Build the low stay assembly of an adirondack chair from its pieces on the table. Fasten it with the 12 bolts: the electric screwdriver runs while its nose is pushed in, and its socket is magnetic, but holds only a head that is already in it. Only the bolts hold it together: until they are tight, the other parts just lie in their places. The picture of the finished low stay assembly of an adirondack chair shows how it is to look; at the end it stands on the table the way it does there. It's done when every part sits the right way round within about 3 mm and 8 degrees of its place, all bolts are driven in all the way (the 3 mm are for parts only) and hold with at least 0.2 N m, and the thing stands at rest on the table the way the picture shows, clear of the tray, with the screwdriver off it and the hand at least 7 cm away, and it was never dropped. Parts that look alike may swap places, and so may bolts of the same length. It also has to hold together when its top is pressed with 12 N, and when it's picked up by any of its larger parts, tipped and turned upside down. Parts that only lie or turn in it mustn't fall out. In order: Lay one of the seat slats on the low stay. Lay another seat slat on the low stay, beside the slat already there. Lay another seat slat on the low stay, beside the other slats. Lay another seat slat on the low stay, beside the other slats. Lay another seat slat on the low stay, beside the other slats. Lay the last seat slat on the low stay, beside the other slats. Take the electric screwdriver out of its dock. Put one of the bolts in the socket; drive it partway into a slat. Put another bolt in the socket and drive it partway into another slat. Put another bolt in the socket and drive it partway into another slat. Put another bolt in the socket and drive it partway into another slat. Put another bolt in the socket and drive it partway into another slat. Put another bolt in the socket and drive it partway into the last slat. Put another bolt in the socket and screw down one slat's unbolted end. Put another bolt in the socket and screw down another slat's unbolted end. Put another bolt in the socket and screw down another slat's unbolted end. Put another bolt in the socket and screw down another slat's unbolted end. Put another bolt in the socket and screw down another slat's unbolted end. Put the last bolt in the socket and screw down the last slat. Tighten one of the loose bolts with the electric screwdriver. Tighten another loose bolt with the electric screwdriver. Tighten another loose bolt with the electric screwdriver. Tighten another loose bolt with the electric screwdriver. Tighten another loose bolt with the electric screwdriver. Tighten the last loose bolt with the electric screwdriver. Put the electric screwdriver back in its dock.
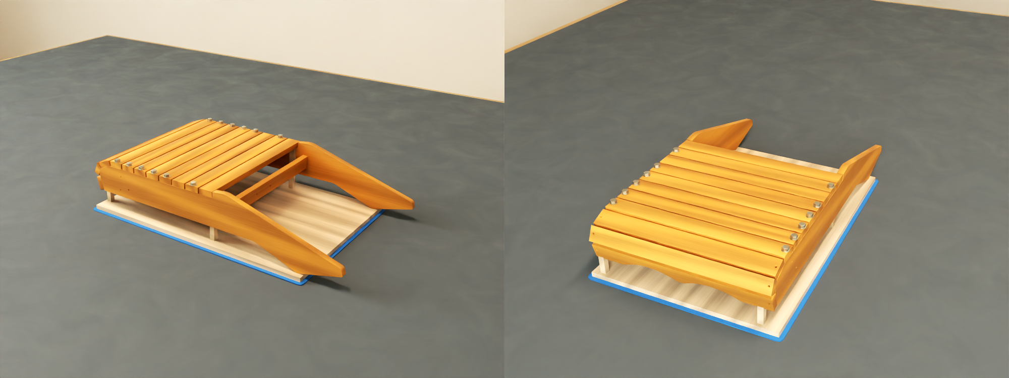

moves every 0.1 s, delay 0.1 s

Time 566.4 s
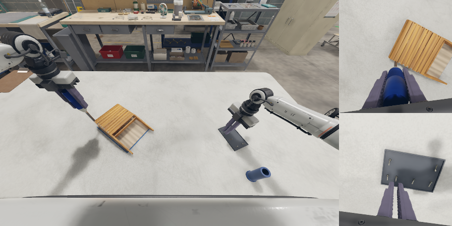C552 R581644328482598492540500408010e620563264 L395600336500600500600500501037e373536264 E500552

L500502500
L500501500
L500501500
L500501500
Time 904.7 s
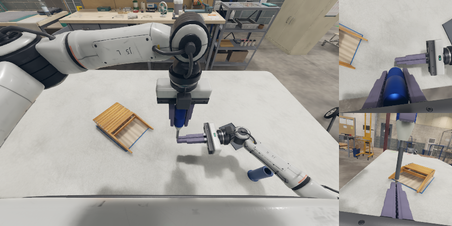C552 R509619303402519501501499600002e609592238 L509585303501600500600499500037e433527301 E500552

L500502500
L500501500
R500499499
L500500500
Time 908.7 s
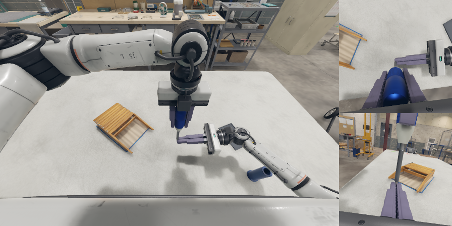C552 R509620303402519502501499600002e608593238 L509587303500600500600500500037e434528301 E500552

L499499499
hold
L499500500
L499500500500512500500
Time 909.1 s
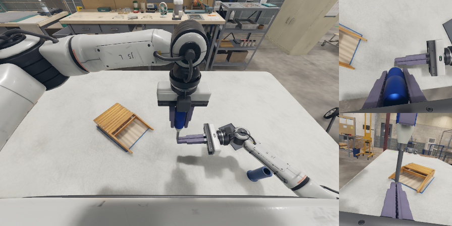C552 R509620303402519501501499600002e608593238 L509587303501600500600499500037e433528301 E500552

L500499500500531500500
L500499500500542500500
L500500500501545500500
L500500500501545500500
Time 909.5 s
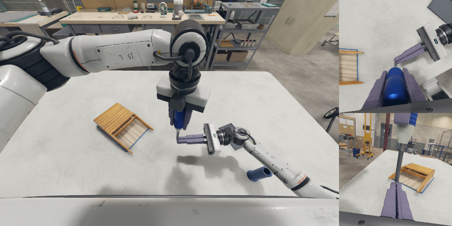C552 R509620303402519501501500600002e608593238 L509587303501600500589499454037e433529301 E500552

L500499500500545500500
L500499500500544500500
L500500500500528500500
L500500500500505500500
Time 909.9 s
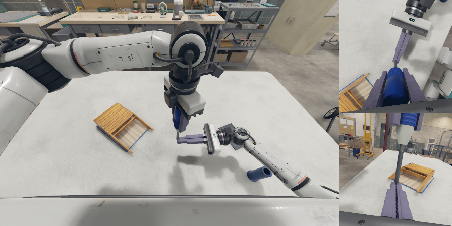C552 R509620303402519501501499600001e608593238 L508587302500600500540500409037e433530301 E500552

L500500500500493500500
L500500500500490500500
L500500500500493500500
hold
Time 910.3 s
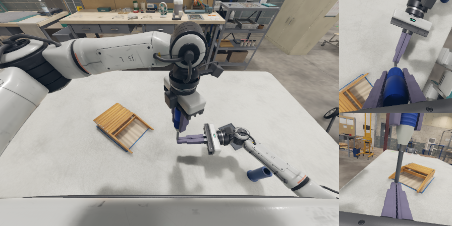C552 R509620303402519501501499600001e608593238 L509588302501600499550499413037e433530301 E500552

hold
hold
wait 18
R500500500500499500514
R500500500500499500509
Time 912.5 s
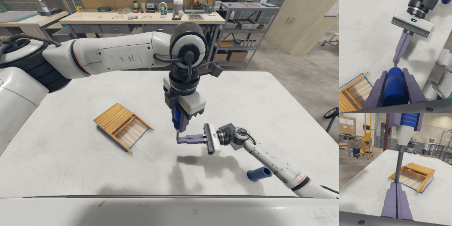C552 R509620303402519501501499600001e608593238 L509588302500600499550499414037e433530301 E500552

R500500500500500500500
hold
hold
hold
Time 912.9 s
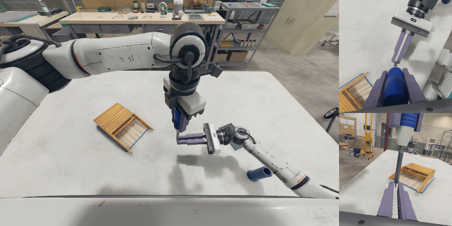C552 R509620303402519501501499600010e608593238 L509588302500600500550499414037e433530301 E500552

hold
L500498500
L500497500
L500493500
L500490500
L500489500
L501490499
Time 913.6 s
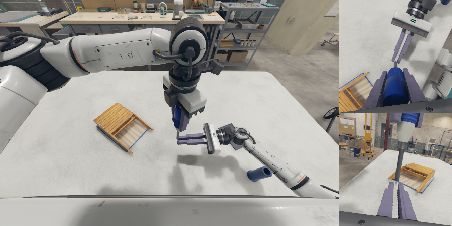C552 R509620303402519501501499600010e608593238 L508586302500600500550499414037e433529301 E500552

L501493500
hold
hold
hold
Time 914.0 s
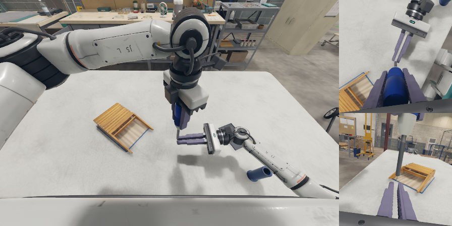C552 R509620303402519501501499600010e608593238 L509583302501600500550499414037e434528301 E500552

hold
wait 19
R501500500 L498495500500499500500
R503500500 L496491502
R507499499 L485493511500495500500
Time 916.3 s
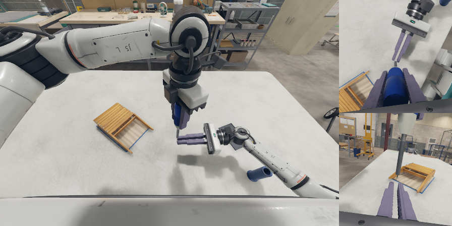C552 R509620303402519501501499600010e608593238 L508582303501600500551499414037e433527301 E500552

R512497499 L470499522500490500500
R517494500 L461504529500487500500
R521489499500500501500 L459505530500486500500
R521484497500500502500 L460504530500486500500
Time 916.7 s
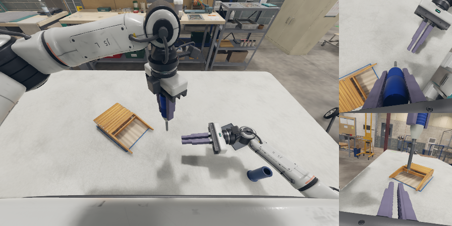C552 R516618303402519501501499600010e611591237 L495582313501600499564499423037e423528300 E500552

R518479497500500502500 L460504530501487501500
R516476497500500503500 L459504529501487501500
R515476496500499503500 L459504529500486500500
R515475496500499503500 L460505530500486500500
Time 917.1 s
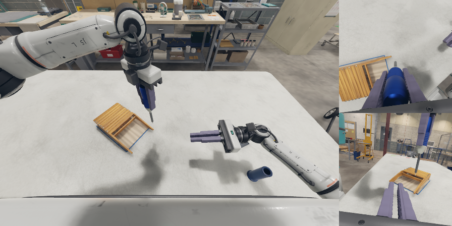C552 R524609301401516501501500600010e617586233 L477585326501600500578499438037e410530296 E500552

R515476496500500504500 L459505530500487501500
R515476496500500504500 L459504529500487501500
R515476497500500503500 L460504529501486500500
R514476497500499503500 L460504530501486500500
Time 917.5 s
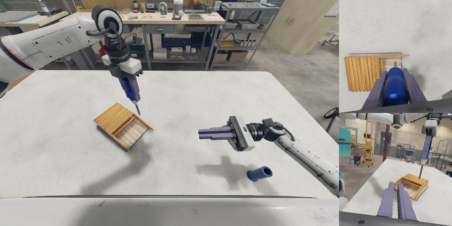C552 R531598300401511501501499600010e621581230 L458588339501600499590499456037e402531292 E500552

R515475497500499503500 L460504530501486500500
R515475496500500503500 L461504530501487501500
R515475495500500504500 L460504530501487501500
R515475496500500504500 L460504530500486500500
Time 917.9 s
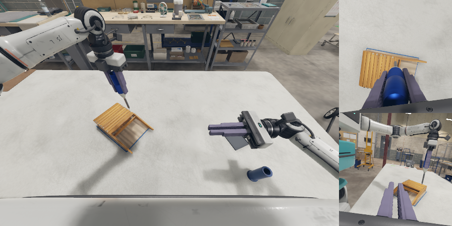C552 R537587298400507501501500600010e626575228 L441590353501600500597499476037e399532290 E500552

R514476497500499503500 L460504530500486500500
R513478497500499503500 L465504527501488501500
R511482497500500503500 L471503522501490501500
R508487497 L481503515501494501500
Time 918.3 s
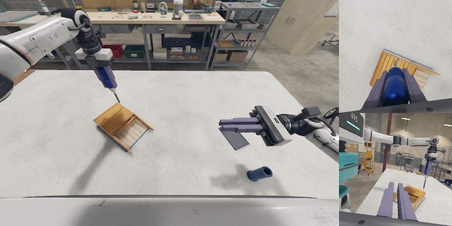C552 R543577297400503501501500600010e629569225 L424593365501600499600499495037e403532292 E500552

R506491498 L490506509501497501500
R504494499500500501500 L496507504501498501500
R502496499 L499505502
hold
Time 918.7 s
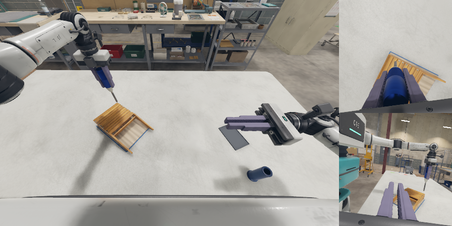C552 R546573296400501501501500600010e630567224 L419596369500600500600500501037e407533294 E500552

hold
hold
hold
hold
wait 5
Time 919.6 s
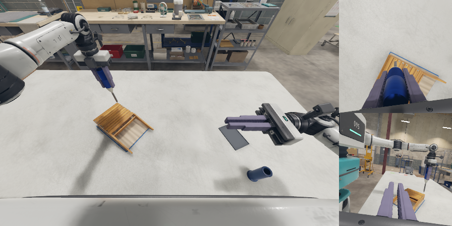C552 R546573296400501501501500600010e630567224 L419596369501600500600499501037e407533294 E500552

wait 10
L501499500
L500501502
L500502503
L500503503
L500503503
